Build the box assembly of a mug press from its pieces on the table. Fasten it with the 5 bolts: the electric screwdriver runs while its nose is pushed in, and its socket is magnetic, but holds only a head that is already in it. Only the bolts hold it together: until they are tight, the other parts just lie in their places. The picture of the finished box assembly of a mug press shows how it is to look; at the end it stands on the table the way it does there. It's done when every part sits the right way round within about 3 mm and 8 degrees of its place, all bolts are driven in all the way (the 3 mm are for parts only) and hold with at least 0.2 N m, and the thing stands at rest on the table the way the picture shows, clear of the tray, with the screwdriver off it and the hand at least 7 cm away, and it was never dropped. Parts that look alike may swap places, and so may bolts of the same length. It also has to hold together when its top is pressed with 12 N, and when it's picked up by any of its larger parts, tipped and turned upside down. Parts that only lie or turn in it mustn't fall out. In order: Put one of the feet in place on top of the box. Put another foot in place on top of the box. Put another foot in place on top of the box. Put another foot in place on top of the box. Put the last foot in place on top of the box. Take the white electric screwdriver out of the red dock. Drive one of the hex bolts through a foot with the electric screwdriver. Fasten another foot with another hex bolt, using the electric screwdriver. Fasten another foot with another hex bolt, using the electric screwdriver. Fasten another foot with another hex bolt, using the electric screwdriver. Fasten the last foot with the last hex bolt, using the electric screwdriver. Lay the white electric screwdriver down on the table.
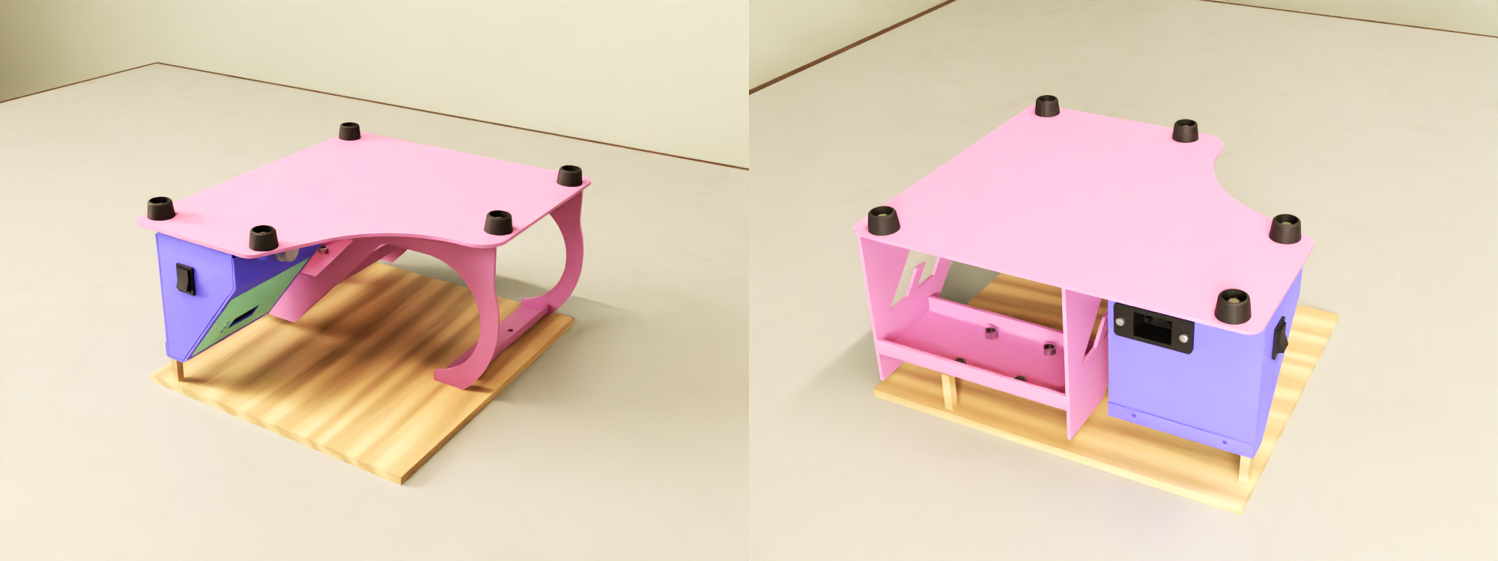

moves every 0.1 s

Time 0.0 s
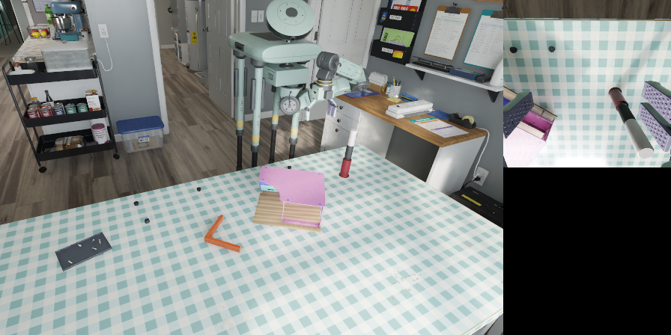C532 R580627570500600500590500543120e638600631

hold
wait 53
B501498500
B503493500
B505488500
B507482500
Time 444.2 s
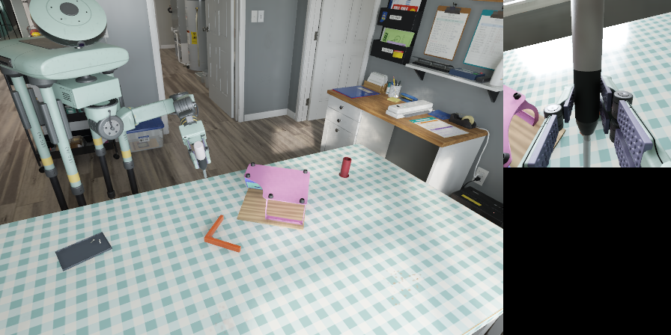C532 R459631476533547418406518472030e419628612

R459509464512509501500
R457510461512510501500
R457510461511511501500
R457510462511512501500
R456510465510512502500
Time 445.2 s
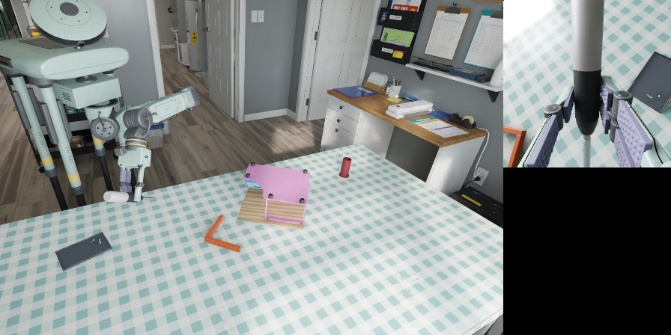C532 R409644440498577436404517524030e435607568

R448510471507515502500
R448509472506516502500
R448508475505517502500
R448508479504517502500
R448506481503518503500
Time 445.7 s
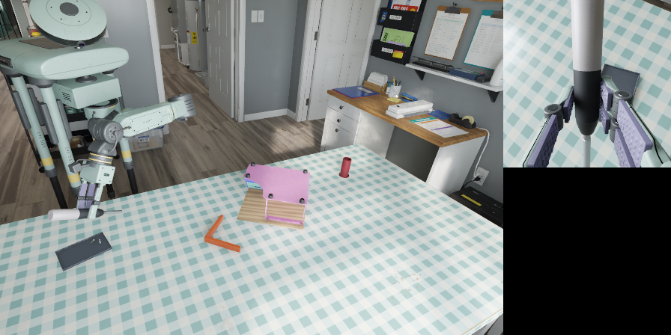C532 R380649428477583449416510554030e435607541

R449503480503518504500
R450503479503518504500
R452503480502517504500
R459503483500515504500
R467502487499512504500
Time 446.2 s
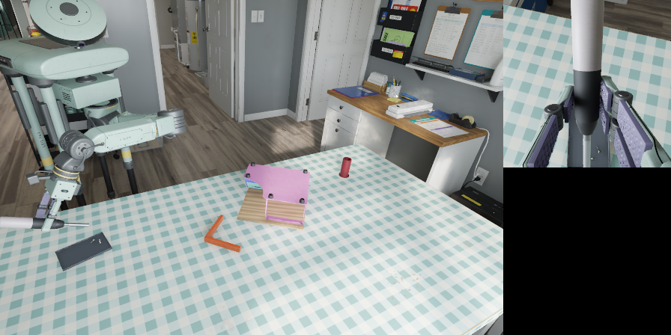C532 R354651418458583463437502577030e430613517

R477500491499509503500
R485499493500506502500
R494496495500502503500
R503493497499497505500
R511488497498493510500
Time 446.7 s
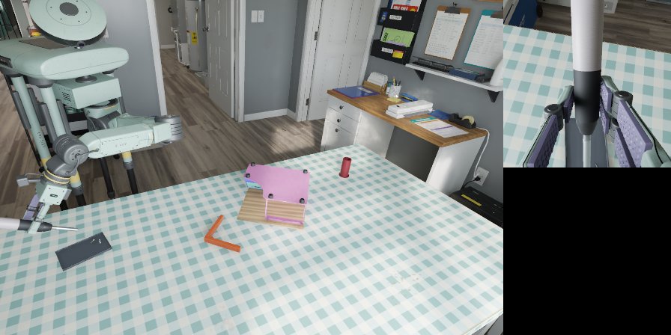C532 R350650415450579465440498580030e428617511

R517483495498488515500
R523478494499484520500
R529475494500481524500
R535476495500479526500
R537479497500478527500
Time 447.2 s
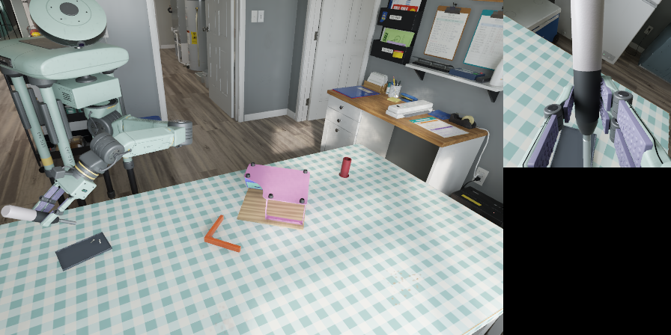C532 R365638412437556446423468556030e435627524

R536483500500478527500
R535486502501478527500
R535490505502477527500
R535494508503477527500
R533498511504477526500
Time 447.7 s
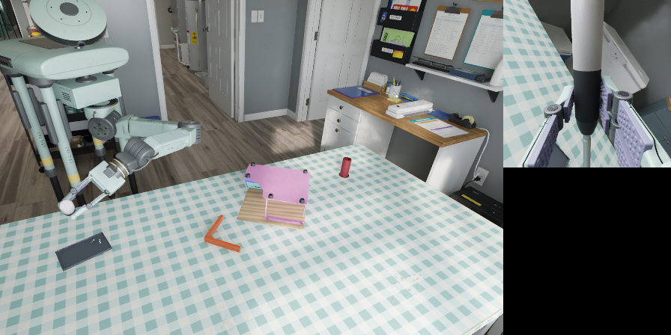C532 R384633413445529421433428520030e440636544

R531502513505477526500
R526506516506478524500
R521511518507480521500
R516513519507482519500
R511515520507485517500
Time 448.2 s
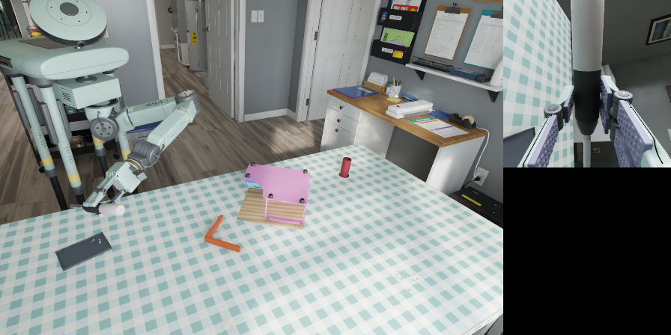C532 R396638422468522408467406489030e437612564

R508518521508485516500e473428506
R507520520508484516500e474443501
R507523520510484515500e478459499
R506525520511484515500e487480502
R505526521511484514500e494492506
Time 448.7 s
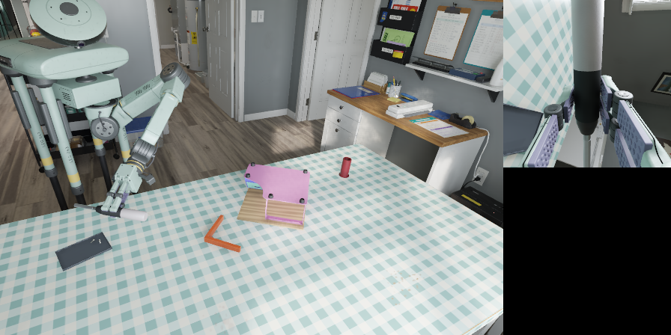C532 R400651433489534407501406466030e426586567

R502526522512484513500e497498507
R500525523512484513500e498499506
R497524524513484512500e498499505
R496524525515483512500e498499502
R493523526517482512500e499498498
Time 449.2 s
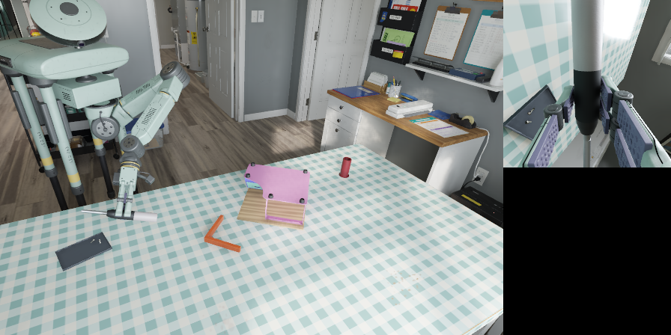C532 R400665446507556418535421449030e425585570

R490522529520480511500e499497493
R487520532523480510500e500496486
R485517532526479508500e502496476
R485513529528479507500e506500465
R486507524530481505500e509509455
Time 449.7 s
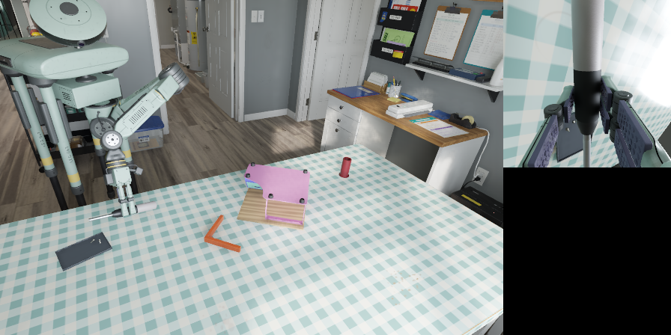C532 R395674462522585453563451440030e426584561

R487501520532482504500e512518446
R486496514532482503500e511524438
R486492508533483502500e507530431
R486491504532484500500e498525430
R487490500530486498500
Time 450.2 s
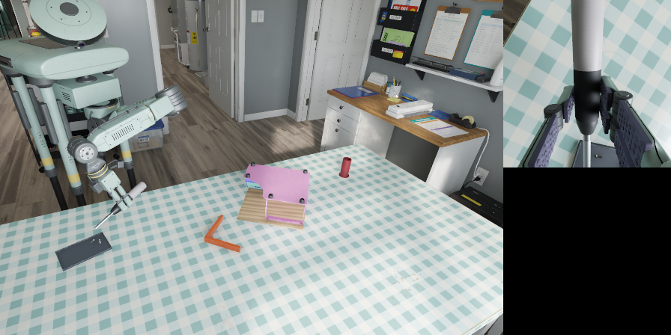C532 R388672470525594523584491447030e428596529

R488490497525488496500
R491492494519491496500
R494494495513494497500
R496496496509496498500
hold
